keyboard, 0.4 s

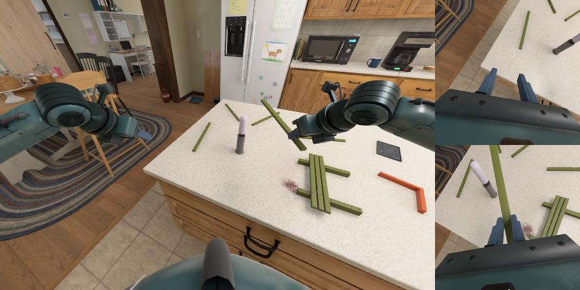R 247 264 378, -11 77 63, 98 0 17, 17. L -248 268 376, 11 77 63, 98 0 -17, 45. Base. Head 0 39. Camera 527, 0 63 78, 100 0 0

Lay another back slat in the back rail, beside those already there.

R> x8 B -7 -64 -8.5
